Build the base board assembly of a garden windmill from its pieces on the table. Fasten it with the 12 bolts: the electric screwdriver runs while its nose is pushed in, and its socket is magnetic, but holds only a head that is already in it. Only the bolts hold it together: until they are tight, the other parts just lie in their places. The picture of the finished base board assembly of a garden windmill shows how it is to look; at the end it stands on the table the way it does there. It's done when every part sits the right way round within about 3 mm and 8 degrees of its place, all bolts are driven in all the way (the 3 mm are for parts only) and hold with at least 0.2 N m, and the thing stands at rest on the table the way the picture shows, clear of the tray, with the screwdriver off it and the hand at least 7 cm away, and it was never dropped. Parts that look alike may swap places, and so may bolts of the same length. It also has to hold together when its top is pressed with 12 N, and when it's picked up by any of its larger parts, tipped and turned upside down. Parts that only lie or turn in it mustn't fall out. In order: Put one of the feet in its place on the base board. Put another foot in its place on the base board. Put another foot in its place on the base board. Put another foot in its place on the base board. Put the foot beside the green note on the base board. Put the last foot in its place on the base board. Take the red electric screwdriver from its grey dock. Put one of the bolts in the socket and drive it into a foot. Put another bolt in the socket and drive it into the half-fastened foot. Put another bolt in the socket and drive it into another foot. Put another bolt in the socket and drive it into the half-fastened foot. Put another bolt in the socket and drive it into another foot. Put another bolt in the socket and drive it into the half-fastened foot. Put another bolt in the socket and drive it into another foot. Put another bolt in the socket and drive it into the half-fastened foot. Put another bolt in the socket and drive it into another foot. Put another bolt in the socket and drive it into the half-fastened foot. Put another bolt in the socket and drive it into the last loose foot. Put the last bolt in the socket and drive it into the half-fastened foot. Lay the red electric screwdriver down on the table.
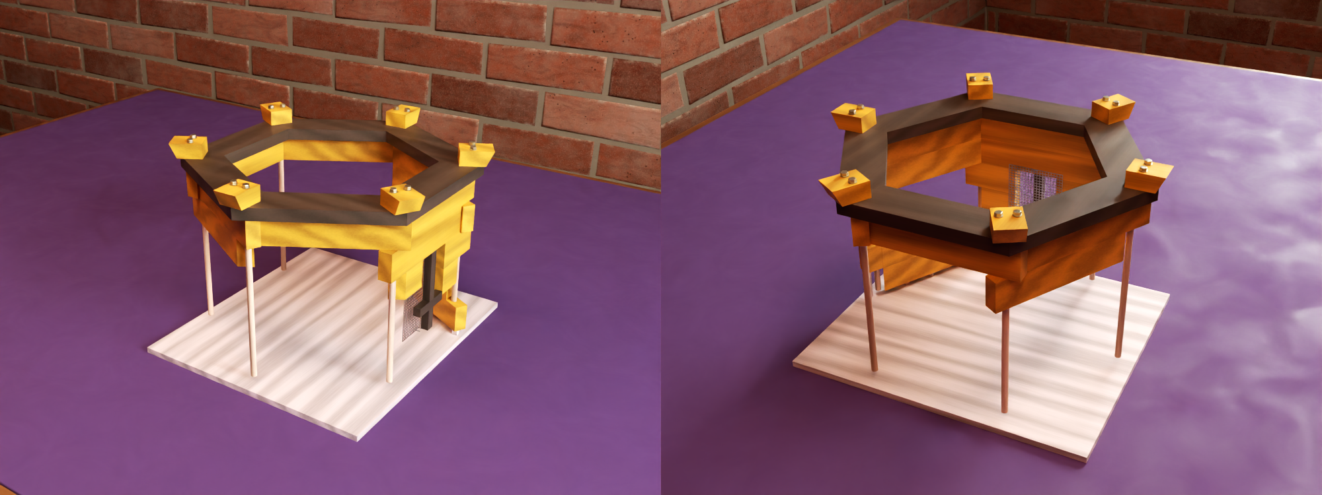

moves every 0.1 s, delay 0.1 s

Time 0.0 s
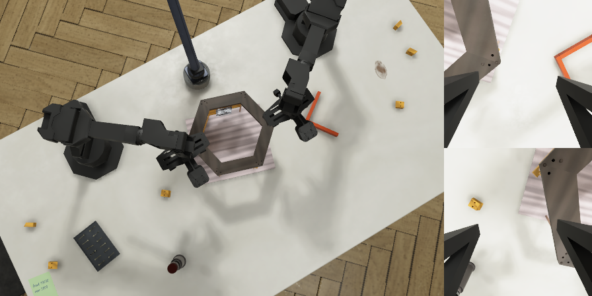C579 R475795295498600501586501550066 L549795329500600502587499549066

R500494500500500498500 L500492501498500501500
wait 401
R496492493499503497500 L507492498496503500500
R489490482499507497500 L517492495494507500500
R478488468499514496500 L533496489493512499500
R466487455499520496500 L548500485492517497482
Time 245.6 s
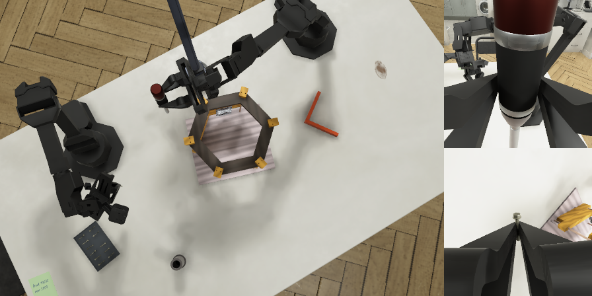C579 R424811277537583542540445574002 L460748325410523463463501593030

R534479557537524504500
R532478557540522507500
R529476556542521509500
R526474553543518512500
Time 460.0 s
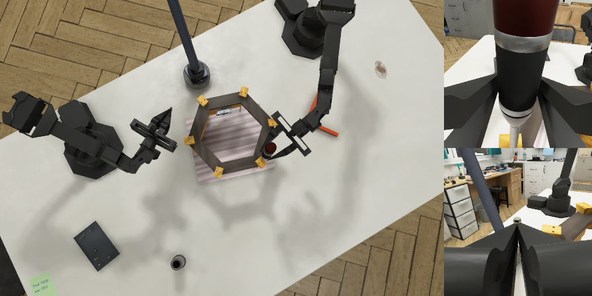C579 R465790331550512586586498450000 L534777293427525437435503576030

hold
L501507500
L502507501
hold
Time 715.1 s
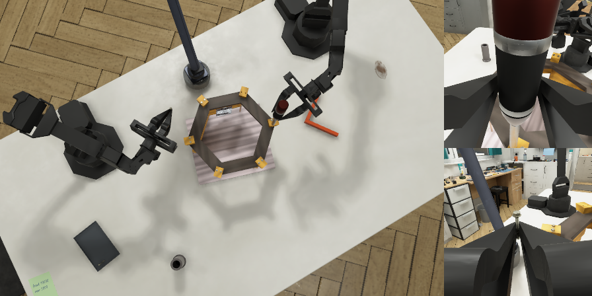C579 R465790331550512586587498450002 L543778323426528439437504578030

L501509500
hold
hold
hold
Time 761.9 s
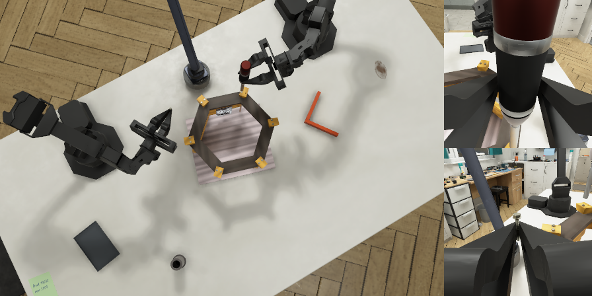C579 R464790331550512586587497450002 L516772350412529463462503593030

L500471505
hold
hold
hold
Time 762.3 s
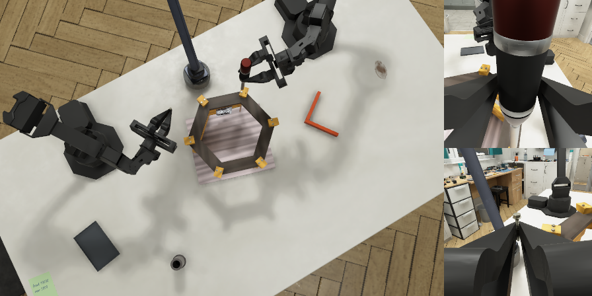C579 R464790331550512586587497450002 L516768350412529463463503593030

hold
hold
hold
hold
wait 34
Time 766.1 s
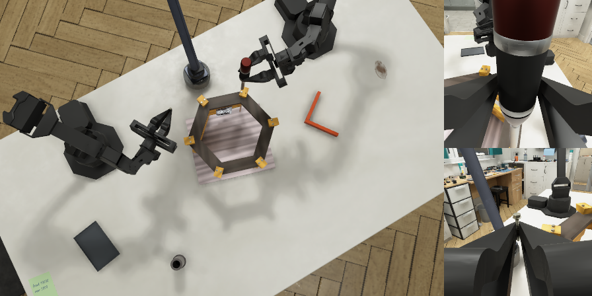C579 R464790331550512586587497450002 L516768350412529463463504593030

R501495501500494498500 L497477501
R501496501500484499500 L491470495497501502500
R501497501499479500500 L482463485498502501500
R500498501499479500500 L472461475
R500498501499485499500 L463460471499503500500
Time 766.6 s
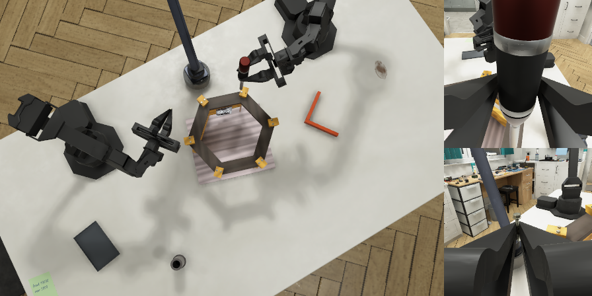C579 R465790331539512591592498461002 L514763348411529463463504593030

L456459470
L451461472497503501500
L448463474
R501495500500499498500 L445468475
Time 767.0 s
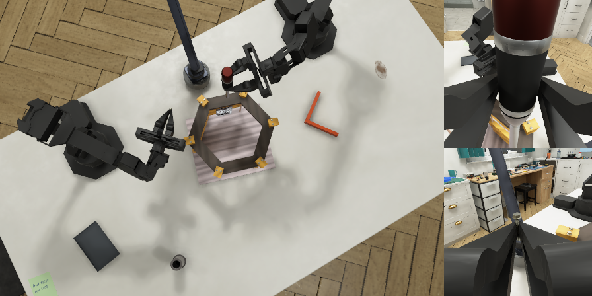C579 R464791331527513595596499473002 L502754337411530466465503594030

L441473477497500503500
L439479480497500504500
L438484484496500505500
L442487491496499505500
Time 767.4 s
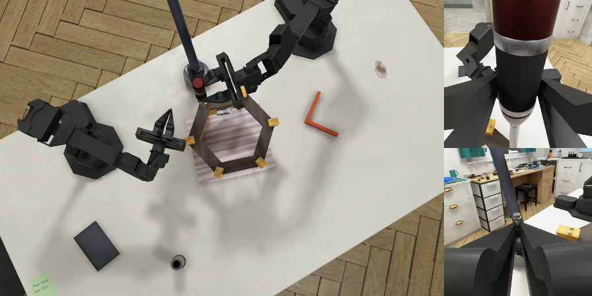C579 R464791331527513595596499473002 L483750329411530467466502594030

L448489499496499505500
L464486509496499506500
L481479517495500506500
L495477517
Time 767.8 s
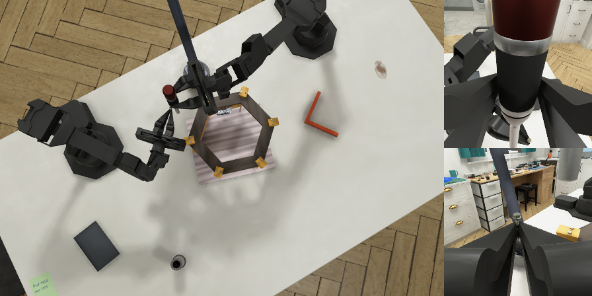C579 R464791331527513595596499473002 L465752327410528466465502594030

L502480513
L506476511496499505500
L507471512
L507470513
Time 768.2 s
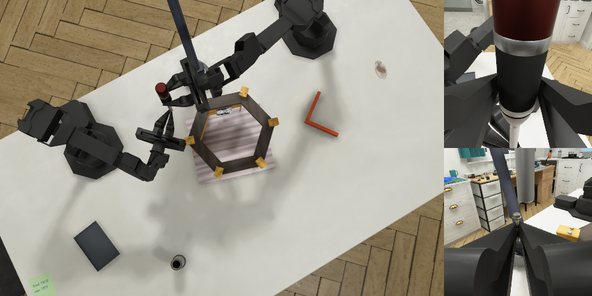C579 R464791331527513595596499473002 L461755329410528466465502594030

L507470514
hold
hold
hold
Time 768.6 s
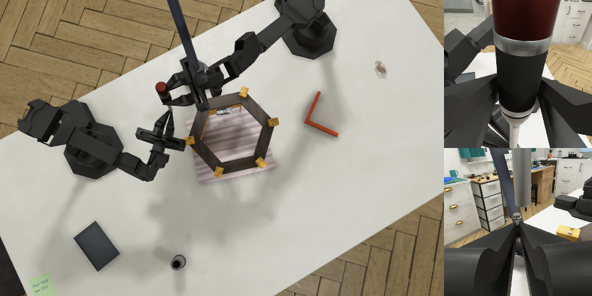C579 R464791331527513595596499473002 L461756329410527465465502594030

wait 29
R501495501
hold
hold
hold
hold
hold
hold
hold
hold
hold
hold
L507470511
L506471511
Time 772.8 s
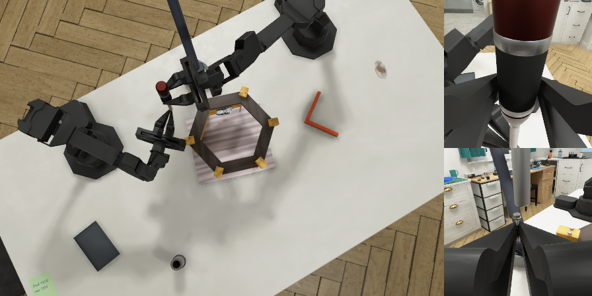C579 R464790331527513595596499473002 L461755330410527465465502594030

L506472512
L505472513
L506472513
L506472512
